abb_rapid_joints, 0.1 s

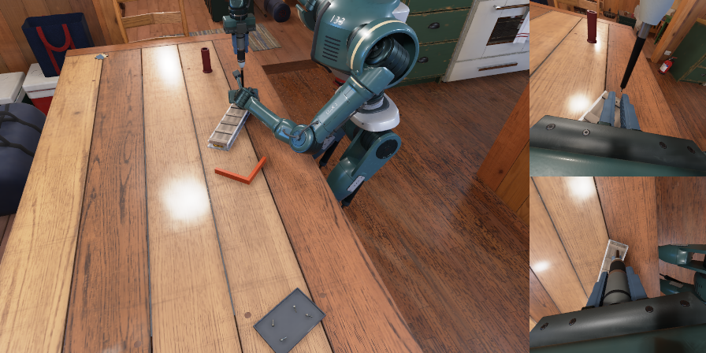R joints 120 70 -112 129 -78 89 146, 340 -273 250, 0 0 -100, -100 -1 0, 30. L joints 38 1 -69 80 -99 42 -51, 349 -245 80, -13 -90 -43, -99 14 1, 10. Torso joints 390. Base. Camera 584 992 822, -18 -70 -69, -97 26 0
T_ROB_R: MoveAbsJ [119.9,70.0,-111.8,128.9,-78.3,89.1,146.5], vmax, fine, tool0;
T_ROB_R: g_MoveTo 30.4;
T_ROB_L: MoveAbsJ [38.1,0.6,-68.9,79.7,-99.1,42.5,-51.2], vmax, fine, tool0;
T_ROB_L: g_MoveTo 10.2;
Set_torso [389.7];
Set_base [0.0,0.0,0.0];

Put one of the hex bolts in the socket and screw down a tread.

T_ROB_R: MoveAbsJ [116.6,70.2,-113.3,129.7,-82.0,86.1,146.9], vmax, fine, tool0;
T_ROB_R: g_MoveTo 0.0;
T_ROB_L: MoveAbsJ [43.2,-1.5,-73.9,77.8,-108.6,46.3,-38.9], vmax, fine, tool0;
Set_base [0.0,0.1,0.0];
